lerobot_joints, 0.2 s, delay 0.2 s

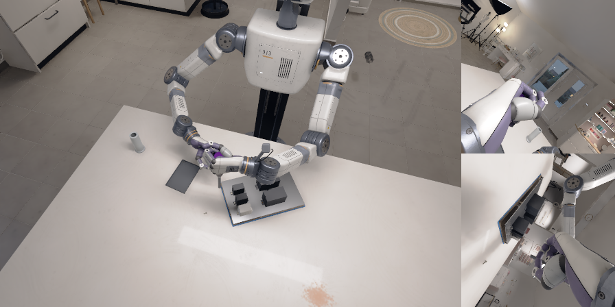R joints 14 47 -28 108 111 -30 -145, 564 -148 890, 91 35 -20, -35 94 2, 0, tips 18 41 106, 19 54 108, 7 45 66, -10 42 59, -22 40 54. L joints 49 3 -32 74 107 -50 17, 588 -140 1092, -48 -88 2, -86 47 -19, 0, tips 37 -65 102, 20 -36 70, 6 -34 71, -9 -29 68, -21 -28 68. Torso joints 652. Base. Camera 1045 81 1784, -54 -16 -83, -30 95 2
{"right_j1.pos": 14.4, "right_j2.pos": 47.3, "right_j3.pos": -27.9, "right_j4.pos": 107.7, "right_j5.pos": 110.6, "right_j6.pos": -29.9, "right_j7.pos": -145.3, "right_grip.pos": 0, "right_thumb_x.pos": 18.1, "right_thumb_y.pos": 41.4, "right_thumb_z.pos": 105.9, "right_index_x.pos": 18.8, "right_index_y.pos": 53.9, "right_index_z.pos": 107.9, "right_middle_x.pos": 6.9, "right_middle_y.pos": 44.5, "right_middle_z.pos": 66.3, "right_ring_x.pos": -10.0, "right_ring_y.pos": 41.9, "right_ring_z.pos": 59.1, "right_little_x.pos": -21.7, "right_little_y.pos": 40.5, "right_little_z.pos": 53.9, "left_j1.pos": 48.6, "left_j2.pos": 3.0, "left_j3.pos": -32.0, "left_j4.pos": 73.7, "left_j5.pos": 106.8, "left_j6.pos": -50.1, "left_j7.pos": 17.4, "left_grip.pos": 0, "left_thumb_x.pos": 36.5, "left_thumb_y.pos": -65.3, "left_thumb_z.pos": 101.6, "left_index_x.pos": 20.0, "left_index_y.pos": -36.3, "left_index_z.pos": 70.3, "left_middle_x.pos": 5.6, "left_middle_y.pos": -34.3, "left_middle_z.pos": 70.6, "left_ring_x.pos": -8.5, "left_ring_y.pos": -29.0, "left_ring_z.pos": 68.4, "left_little_x.pos": -21.0, "left_little_y.pos": -27.6, "left_little_z.pos": 67.9, "t1.pos": 651.9, "forward.pos": 0.0, "left.pos": 0.0, "turn_left.pos": 0.0}

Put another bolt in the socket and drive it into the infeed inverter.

{"right_j1.pos": 17.9, "right_j2.pos": 45.4, "right_j3.pos": -29.3, "right_j4.pos": 104.8, "right_j5.pos": 111.6, "right_j6.pos": -36.0, "right_j7.pos": -147.0, "right_grip.pos": 0, "right_thumb_x.pos": 18.3, "right_thumb_y.pos": 43.6, "right_thumb_z.pos": 104.8, "right_index_x.pos": 19.2, "right_index_y.pos": 51.3, "right_index_z.pos": 107.1, "right_middle_x.pos": 6.8, "right_middle_y.pos": 44.6, "right_middle_z.pos": 65.8, "right_ring_x.pos": -10.1, "right_ring_y.pos": 41.9, "right_ring_z.pos": 59.0, "right_little_x.pos": -21.4, "right_little_y.pos": 40.5, "right_little_z.pos": 54.1, "left_j1.pos": 48.8, "left_j2.pos": 3.2, "left_j3.pos": -32.1, "left_j4.pos": 73.8, "left_j5.pos": 106.6, "left_j6.pos": -50.2, "left_j7.pos": 17.6, "left_grip.pos": 0, "left_thumb_x.pos": 34.3, "left_thumb_y.pos": -68.7, "left_thumb_z.pos": 99.8, "left_index_x.pos": 21.1, "left_index_y.pos": -43.3, "left_index_z.pos": 55.3, "left_middle_x.pos": 5.5, "left_middle_y.pos": -42.3, "left_middle_z.pos": 56.6, "left_ring_x.pos": -10.5, "left_ring_y.pos": -42.0, "left_ring_z.pos": 49.5, "left_little_x.pos": -22.8, "left_little_y.pos": -40.6, "left_little_z.pos": 47.0, "t1.pos": 652.0, "forward.pos": 0.0, "left.pos": -0.2, "turn_left.pos": 0.0}
